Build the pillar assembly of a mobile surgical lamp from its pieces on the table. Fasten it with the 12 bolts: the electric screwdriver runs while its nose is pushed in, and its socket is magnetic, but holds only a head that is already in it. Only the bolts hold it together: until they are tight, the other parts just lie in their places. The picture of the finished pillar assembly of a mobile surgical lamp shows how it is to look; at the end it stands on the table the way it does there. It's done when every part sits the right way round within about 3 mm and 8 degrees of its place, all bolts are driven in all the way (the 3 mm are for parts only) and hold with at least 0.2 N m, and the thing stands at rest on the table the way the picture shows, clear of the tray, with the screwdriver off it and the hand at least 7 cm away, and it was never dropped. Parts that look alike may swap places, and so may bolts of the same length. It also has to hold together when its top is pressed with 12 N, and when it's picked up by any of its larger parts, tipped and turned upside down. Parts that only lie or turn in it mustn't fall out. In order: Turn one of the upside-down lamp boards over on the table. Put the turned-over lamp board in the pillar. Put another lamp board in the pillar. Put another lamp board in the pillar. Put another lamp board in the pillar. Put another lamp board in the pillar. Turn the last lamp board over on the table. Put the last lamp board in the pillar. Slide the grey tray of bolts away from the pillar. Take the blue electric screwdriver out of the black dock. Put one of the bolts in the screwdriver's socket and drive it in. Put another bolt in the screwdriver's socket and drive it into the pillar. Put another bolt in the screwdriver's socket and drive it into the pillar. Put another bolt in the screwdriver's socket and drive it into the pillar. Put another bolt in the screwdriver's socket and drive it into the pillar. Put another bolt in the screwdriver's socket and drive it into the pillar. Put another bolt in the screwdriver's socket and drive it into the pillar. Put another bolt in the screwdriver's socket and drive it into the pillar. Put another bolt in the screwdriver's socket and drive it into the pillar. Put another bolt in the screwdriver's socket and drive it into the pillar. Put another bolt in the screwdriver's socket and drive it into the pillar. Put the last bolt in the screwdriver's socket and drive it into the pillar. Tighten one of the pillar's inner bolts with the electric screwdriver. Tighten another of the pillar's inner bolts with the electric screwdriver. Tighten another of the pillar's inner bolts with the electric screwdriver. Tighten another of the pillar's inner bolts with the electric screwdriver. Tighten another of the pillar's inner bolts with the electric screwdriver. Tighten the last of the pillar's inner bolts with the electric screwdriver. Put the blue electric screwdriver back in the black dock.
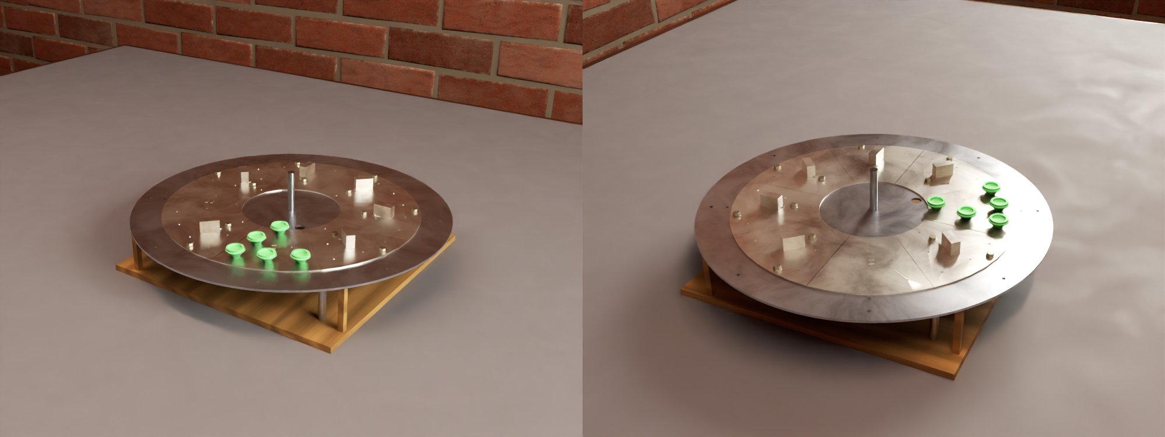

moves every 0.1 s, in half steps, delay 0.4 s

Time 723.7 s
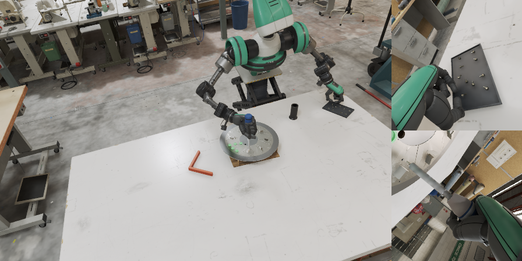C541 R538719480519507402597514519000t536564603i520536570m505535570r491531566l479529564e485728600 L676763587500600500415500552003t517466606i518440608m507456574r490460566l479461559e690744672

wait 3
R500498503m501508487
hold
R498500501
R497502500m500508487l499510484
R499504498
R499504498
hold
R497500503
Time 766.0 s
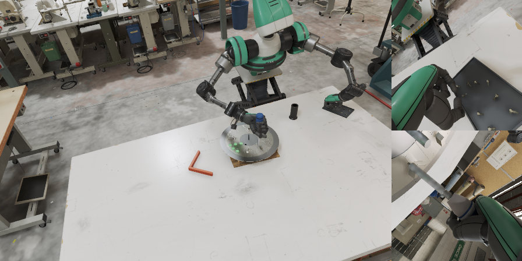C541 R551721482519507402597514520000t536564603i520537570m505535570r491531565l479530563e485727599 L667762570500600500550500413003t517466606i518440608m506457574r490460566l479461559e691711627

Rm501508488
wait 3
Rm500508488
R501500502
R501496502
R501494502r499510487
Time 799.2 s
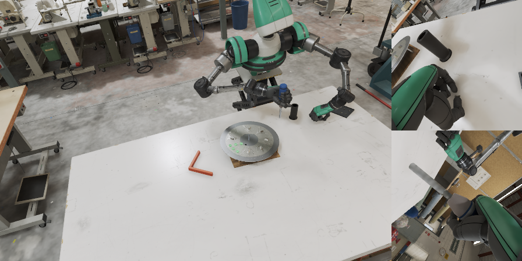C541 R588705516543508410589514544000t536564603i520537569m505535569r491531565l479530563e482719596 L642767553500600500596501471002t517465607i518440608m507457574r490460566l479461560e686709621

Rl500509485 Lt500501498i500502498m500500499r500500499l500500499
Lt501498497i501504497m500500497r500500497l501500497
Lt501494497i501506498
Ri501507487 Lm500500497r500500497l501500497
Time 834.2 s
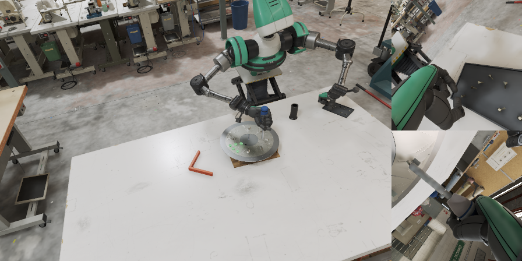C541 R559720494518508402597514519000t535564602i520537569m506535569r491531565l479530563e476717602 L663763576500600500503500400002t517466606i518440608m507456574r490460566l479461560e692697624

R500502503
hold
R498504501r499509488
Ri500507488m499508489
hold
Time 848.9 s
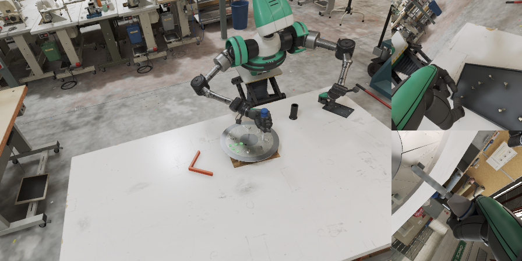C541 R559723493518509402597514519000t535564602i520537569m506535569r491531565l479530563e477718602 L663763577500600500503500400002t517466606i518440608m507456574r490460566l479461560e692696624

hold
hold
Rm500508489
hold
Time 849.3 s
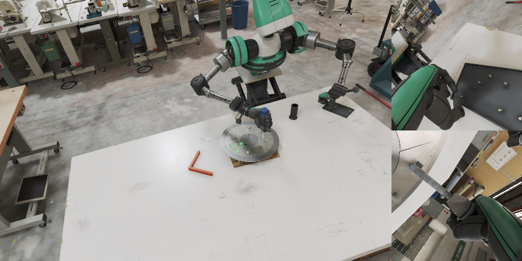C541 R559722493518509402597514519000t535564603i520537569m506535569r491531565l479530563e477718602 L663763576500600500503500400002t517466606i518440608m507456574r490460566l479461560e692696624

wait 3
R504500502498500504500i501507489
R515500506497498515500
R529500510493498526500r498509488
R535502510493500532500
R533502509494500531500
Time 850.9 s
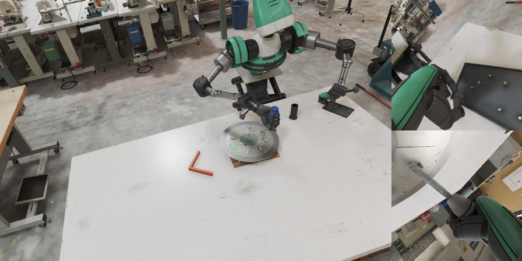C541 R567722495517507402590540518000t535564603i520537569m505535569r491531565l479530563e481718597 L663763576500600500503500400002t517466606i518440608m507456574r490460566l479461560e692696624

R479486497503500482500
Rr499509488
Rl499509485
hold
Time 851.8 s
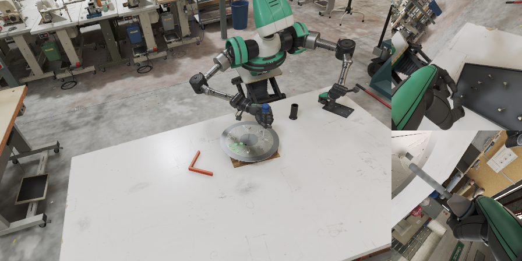C541 R559716493518507402597517519000t535564603i520537569m505535569r491531565l479530563e476714601 L663763576500600500503500400002t517466606i518440608m507456574r490460566l479461560e692697624

Rm501508490r500509488l500509485
hold
hold
Ri501507488
Rm500508489
Rr499509488
hold
hold
Rm499508489
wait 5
Rr498509488
Rm500508489
hold
hold
hold
Rr499509488l499509485
hold
hold
Ri502507488
hold
hold
hold
Ri501507488l500509485
hold
hold
hold
Rr500509488
hold
hold
hold
Rr499509488
hold
Rl499509485
hold
Ri500507488
hold
hold
hold
hold
L501500502500496500500
Ri501507488r498509488 L507504502500486500500
L511508501498480501500
L510512500498482501500
L506512501500488500500
Rm501508489l500509485 L503510500500494500500
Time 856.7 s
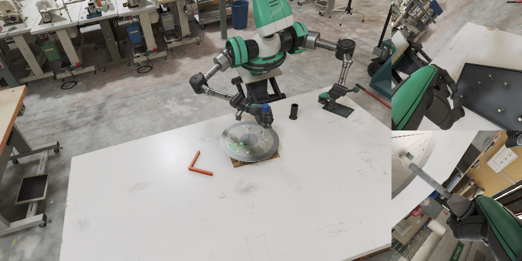C541 R559717493518507402597517519000t535564603i520537569m505535569r491531565l479530563e476714601 L663763576500600500505500400002t517466606i518440608m507456574r490460566l479461560e692697624

Rr499509488 L500508500
hold
hold
Rm500508489
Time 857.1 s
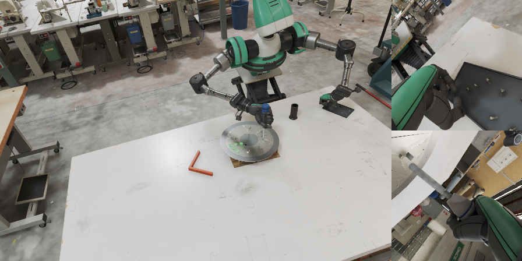C541 R559717493518507402597517519000t535564603i520537569m506535569r491531565l479530563e476714601 L665766576500600500517500401002t517466606i518440608m507456574r490460566l479461560e693699625

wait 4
Rm499508489 Lt500497500i500504500
Lt500496500i500505500
hold
Rr500509488 Lt500498500i500505500
Ri502507488 Lt500501500
Rl499509485 Lt500501499i500502499r500500499l500500499
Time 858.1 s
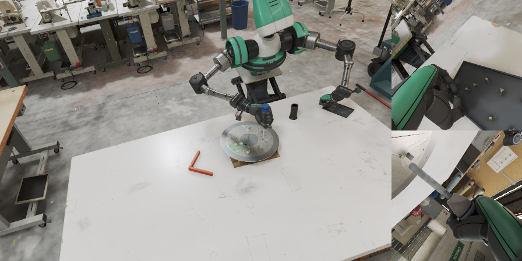C541 R559717494518507402597517519000t535564603i520537569m505535569r491531565l479530563e476714601 L665766576499600500517500401000t517464606i518443608m507456574r490460566l479461560e693699625

Lt501496498i501504498m500500497r500500497l500500498
Rr499509488 Lt501493497i501505497l501500497
Lm500500497r500500497
Ri501507488m500508488 Li501505497m500500497r500500497l501499497
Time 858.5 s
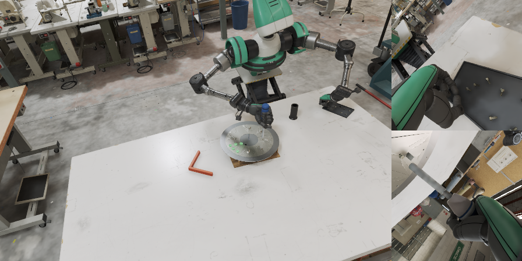C541 R559716494518507402597517519000t535564603i520537569m505535569r491531565l479530563e476714601 L665766576500600500517500401000t517462606i519447608m507456574r490460566l479461560e693699625

Lm500500497r500500497
Lm500500497r500500497l500500498
Rl500509485 Lm500500497r500499497l500500498
Lm500500497l500500498
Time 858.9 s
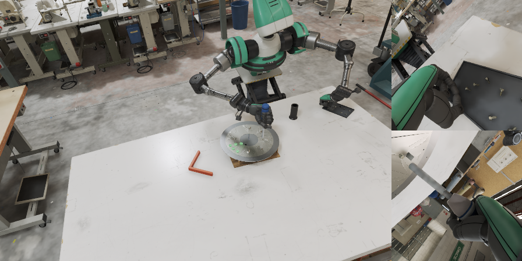C541 R559717493518507402597517519000t535564603i520537569m505535569r491531565l479530563e476714601 L665766576500600500517500401000t518461606i519448607m507456571r490460563l479461557e693699625

Rm500508489 Lm500500497r500499498l500499498
Lm500500497r500499498l500499498
R504496502 L500496500m500499498
R518484506506498498500r498509488 L500488500500498500500r500499499l500499499
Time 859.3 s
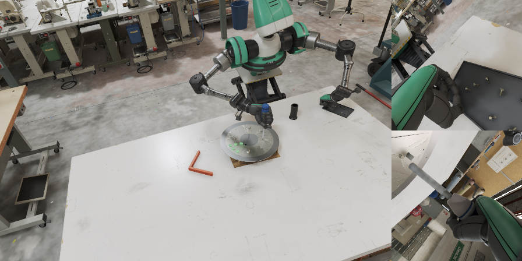C541 R559717493518507402597517519000t535564603i520537569m505535569r491531565l479530563e476714601 L665766576500600500517500401000t518461606i519448607m507456567r490460559l479460554e693699625

R536476509512496495500i500507488 L496480498498494501500r500499499
R559488511521492491500 L493482495497488505500r500499499
R579508510528488487500l499509485 L491488489495480509500r499499499
R590522511534484485500 L487494485495474512500
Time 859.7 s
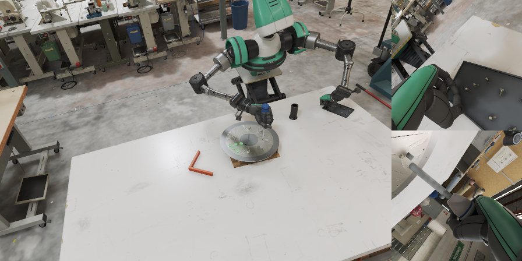C541 R560716494519507402597517520000t535564603i520537569m506535569r491531565l479530563e476714600 L665766576500600500517500401000t518461606i519448607m507455563r490459557l478459551e693699625

R593528512536484483500r499509488 L483498483493470514500
R594530513536484483500 L480500483493466514500
R594530513536484483500 L480500483491464515500
R594530510534484482500i501507488e571520467 L480500483491466515500e514504520
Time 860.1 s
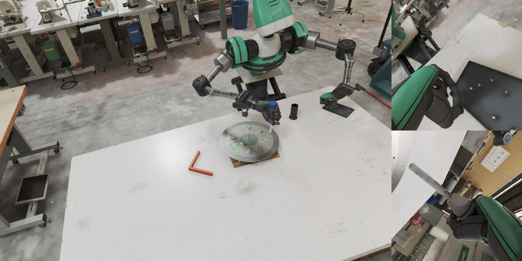C541 R572716495525519405596508527000t535564603i520537569m505535569r491531565l479530563e482717595 L663763575496600498526499403000t518461606i519448607m507455563r490458556l478459551e694698626

R596532509536484483500 L479498484491466515500
R594530510536484483500 L480498483489464515500
R594530513536484483500 L482498484487464513500
R592532514533486483500l500509485 L480498485487464513500
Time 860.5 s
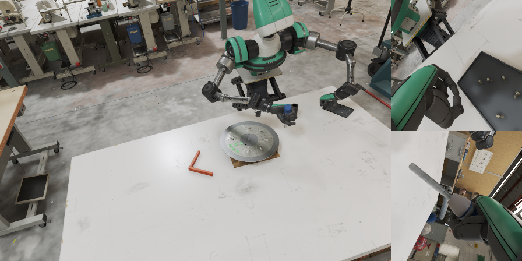C541 R595724498541540418591485538000t535564603i520537569m505535569r491531565l479530563e500725585 L658763570487599490552498414000t518461606i519448607m507455563r489457556l478458551e696701630

R591536518530486486500r500509488 L479498484486466511500
R585540528524490488500e567512496 L479500484486466511500
R582540536518492493500 L479500484485464510500
R573542538513494494500 L479498484485464510500e516498531
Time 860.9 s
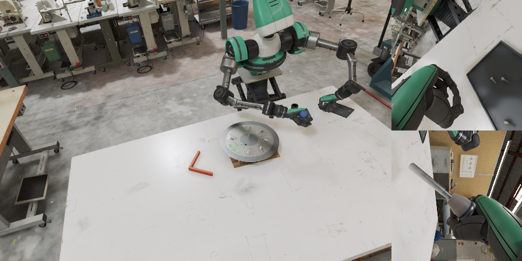C541 R616732501556553436583463542000t535564603i520537569m505535569r491531565l479530563e518729581 L654763565482596478572498431000t518461606i519448607m507455563r489457556l478458551e700702635

R564542540509496495500 L479498484485468507500
R555536535507498496500r499509488 L480498485485470507500
R547530531509498498500i502507489 L483502488488472507500
R534524532 L485502489489476506500t500496498i501506497
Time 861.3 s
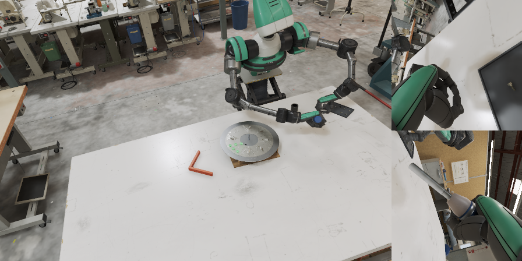C541 R633740506564557449577451541000t535564603i520537569m505535569r491531565l479530563e529731581 L650763561482592466586498450000t518461606i519448607m507455563r489457556l478458551e703704640

R521520532503498500500 L485506491491482505500
R510514528 L491510495494490502500
R505512525 L494512499496494501500
R501506514 L498508501
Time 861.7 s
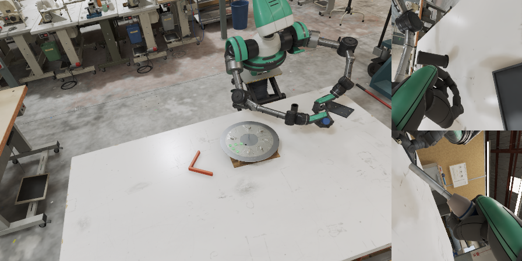C541 R646748514567558454574445539000t535564603i520537569m505535569r491531565l479530563e538735584 L646762558487587453596499471000t518461606i519448607m507455563r489457556l478458551e705704646

Ri501507489 L501500502500500500500
hold
hold
hold
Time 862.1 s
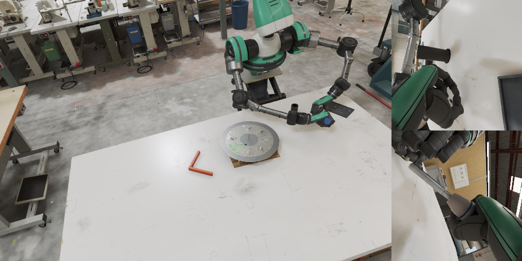C541 R649753520568558455573445539000t535564603i520537569m505535569r491531565l479530563e538738586 L644764556489585448598500480000t518461606i519449608m507455563r489457556l478458551e705705647

L498500501
Rr498509488 L498502501
L498506501
Ri500507489 L500506500
hold
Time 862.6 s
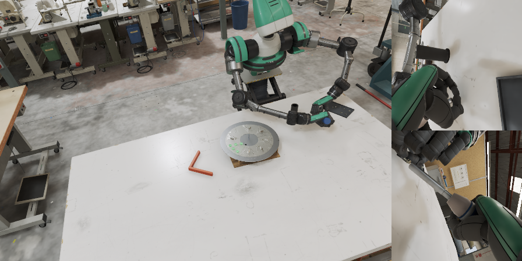C541 R649753520568558455573445539000t535564603i520537569m505535569r491531565l479530563e538738587 L644765556489585448598500480000t518461606i519449608m507455563r489457556l478458551e705705647

Rl499509485 L500500503
Rr499509488 L500500503
hold
Rm500508490
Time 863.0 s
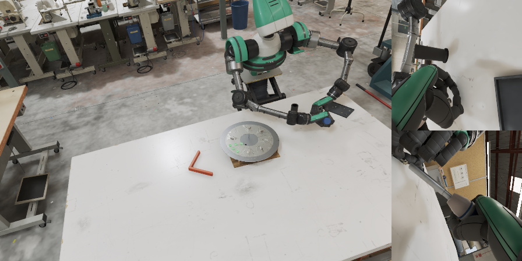C541 R649753520568558455573445539000t535564603i520537569m505535569r490531565l479530563e538738586 L644766556489585448598500480000t518461606i519449608m507455563r489457556l478458551e705705647

hold
Ri501507488
L500502500
Rl500509485
hold
Rr500509488
hold
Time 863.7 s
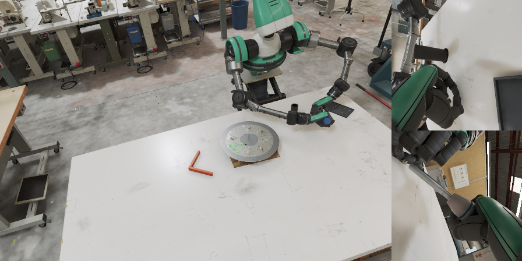C541 R649753520568558455573445539000t535564603i520537569m505535569r491531565l479530563e538738587 L644766556489585448598500480000t518461606i519449607m507455563r489457556l478458551e705705647

hold
hold
Ri502507489
hold
Rr499509488
Rm500508489
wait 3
Ri501507489 Lt501495497
hold
hold
L500502500
hold
Rr498509488
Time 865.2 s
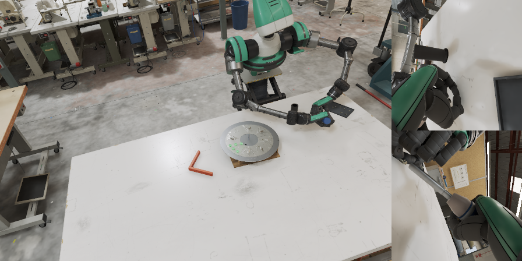C541 R649753521568558455573445539000t535564603i520537569m506535569r491531565l479530563e538738586 L644766556489585448598500480000t518461606i519449607m507455563r489457556l478458551e705706647

Ri500507488
hold
hold
hold
Rr499509488
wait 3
Ri501507489
R500500503
R501504504
Re496502498
R501502502
R500500503r500509488
R501500504
R499500506
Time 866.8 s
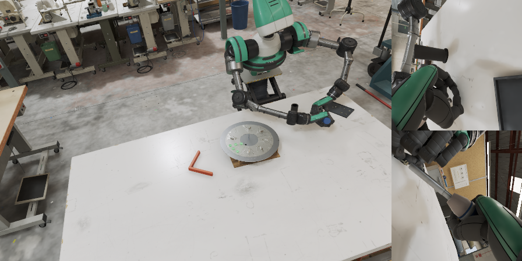C541 R649754521568558455573445539000t535564603i520537569m506535569r491531565l479530563e538739587 L644766556489585448598500480000t518461606i519449607m507455563r489457556l478458551e705706647

R501502504i502507488
R501502504
R504504507
R502504509r499509488 L500502500
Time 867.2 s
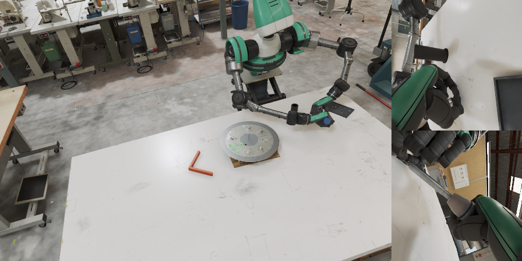C541 R650754521568558455573445539000t535564603i520537569m506535569r491531565l479530563e538739587 L644766556489585448598500480000t518461606i519449607m507455563r489457556l478458551e705706647

R502504509
R503504510 Lt499495498
R506506511i501507489
hold
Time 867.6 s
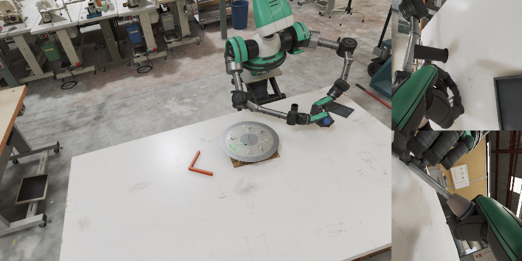C541 R650755522568558456573445539000t535564603i520537569m506535569r491531565l479530563e538740587 L644766556489585448598500480000t518461606i519449607m507455563r489457556l478458551e705706647

R504504507l499509485
hold
R499502506
R498500501
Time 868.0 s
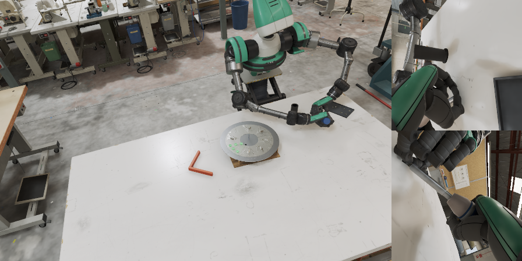C541 R650756523568559456573445540000t535564603i520537569m506535569r491531565l479530563e538740588 L644766556489585448598500480000t519462606i519449607m507455563r489457556l478458551e705706647

R499498498
R500494497
R498492494l500509485
R498492494i500507489
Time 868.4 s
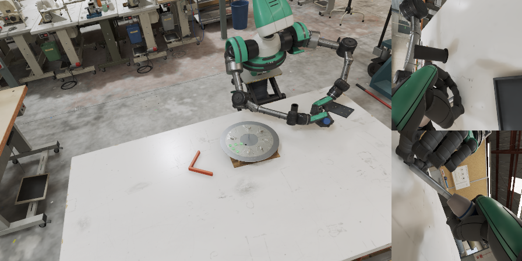C541 R650756523568559456573445540000t535564603i520537569m506535569r491531565l479530563e538740588 L644766556489585448598500480000t519462606i519449607m507455563r489457556l478458551e705706647

R498492494r498509488
hold
hold
Li501505496
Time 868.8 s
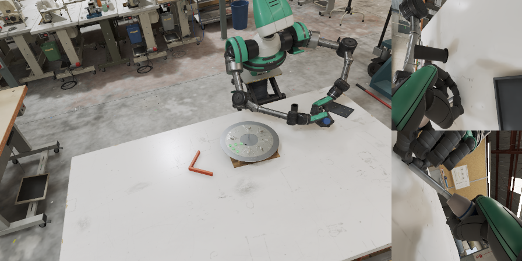C541 R650755523568558456573445540000t535564603i520537569m506535569r491531565l479530563e538740587 L644766556489585448598500480000t517462606i519449608m507455563r489457556l478458551e705706647

hold
Rr499509488
Ri501507488
hold
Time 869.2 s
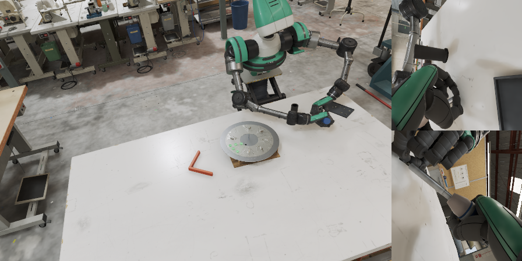C541 R650755522568558455573445540000t535564603i520537569m506535569r490531565l479530563e538740587 L644766556489585448598500480000t517462606i519449608m507455563r489457556l478458551e705706647

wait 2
Li501505497
L498504501t501498499i501502498
Lt500501500i500499500
hold
